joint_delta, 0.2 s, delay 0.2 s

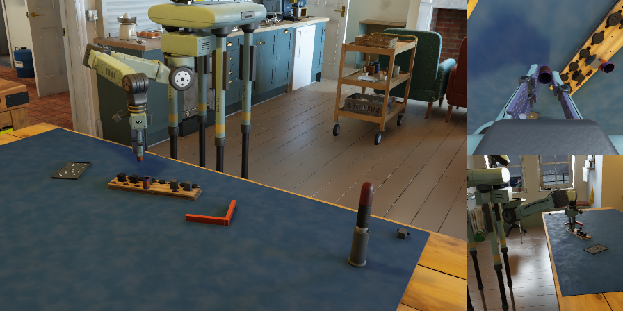R joints 36 107 -91 110 -74 84 114, 661 157 103, -1 -1 -100, 65 76 -2, 22. Torso joints 619. Base. Camera 1800 1251 707, -79 -48 -37, -53 85 2

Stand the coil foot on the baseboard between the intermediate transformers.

R352510455341519498776490 T499
